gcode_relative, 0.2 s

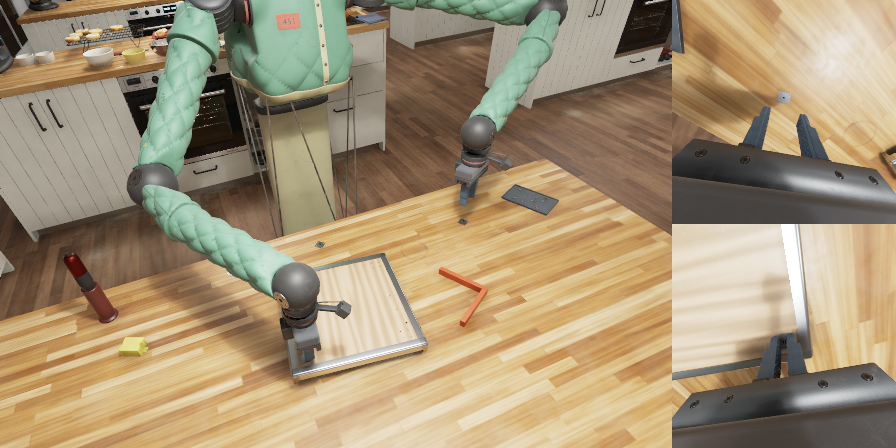R 875 -275 53, 0 0 -100, 99 -11 0, 10. L 600 315 95, 0 0 -100, 46 -89 0, 38. Base. Camera 1390 -357 821, -74 24 -63, 36 93 -7

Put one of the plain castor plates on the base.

T1 G91 G1 X0.2 Y2.6 Z22.8
